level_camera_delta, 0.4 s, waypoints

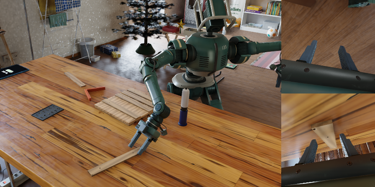R -6 807 1037, -56 71 -43, 61 0 -79, 56. L 806 697 1469, -1 100 0, 1 0 100, 54. Base. Camera 1592, 1 45 89, 100 -2 0

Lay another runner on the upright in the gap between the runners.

R500507501 L500500500 B500500500
